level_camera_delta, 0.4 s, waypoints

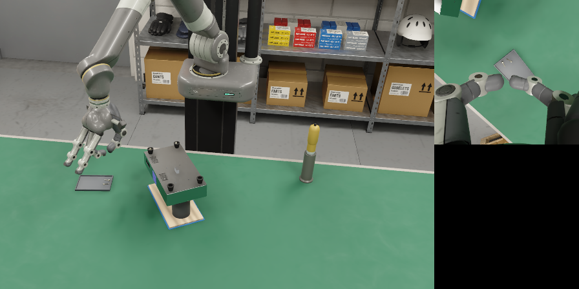R -324 894 1254, 2 100 -2, -66 0 -75, 7, tips 0 -16 158, 30 125 157, 0 14 160, -30 123 159. Base. Camera 1031, 2 56 83, 100 -3 0

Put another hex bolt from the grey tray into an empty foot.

R496513500505549504501t500500500i500499501m500500500r500502498 B500500500
